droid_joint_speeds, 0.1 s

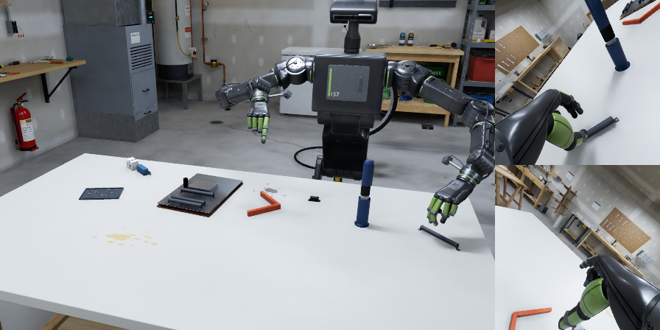R joints 44 61 -37 122 45 -61 37, 520 -238 1018, 33 9 -94, 91 24 34, 72, tips 15 -12 123, 15 106 123, 6 43 75, -10 40 66, -21 39 59. L joints 56 57 -71 67 117 -40 -58, 573 345 826, 13 -12 -98, -71 68 -18, 29, tips 15 -25 124, 24 -69 125, 7 -69 125, -10 -40 66, -21 -39 60. Torso joints 426. Base. Camera 1904 116 1476, -89 -27 -36, -29 96 0

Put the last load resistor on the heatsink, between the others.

[0.00, 0.00, 0.00, 0.00, 0.00, 0.00, 0.00, 0.25, 0.000, 0.000, 0.000, 0.000, 0.000, 0.000, 0.000, 0.000, 0.000, 0.000, 0.000, 0.000, 0.000, 0.000, 0.000, -0.06, -0.03, 0.04, -0.07, 0.04, -0.01, -0.10, 0.69, 0.000, 0.000, 0.000, 0.000, 0.000, 0.000, 0.000, 0.000, 0.000, 0.000, 0.000, 0.000, 0.000, 0.000, 0.000, 0.000, 0.000, 0.000, 0.00]
